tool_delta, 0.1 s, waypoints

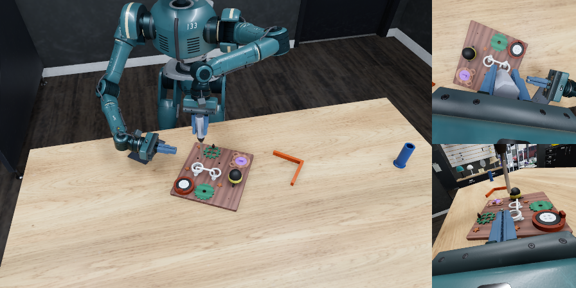R -174 947 892, 98 10 -15, -15 0 -99, 2. L -62 798 845, -5 94 -33, -99 1 15, 28. Base. Camera 1044, 0 72 70, 100 1 0

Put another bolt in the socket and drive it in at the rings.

R500499500500500500498 L499547476500500500473 B500500500
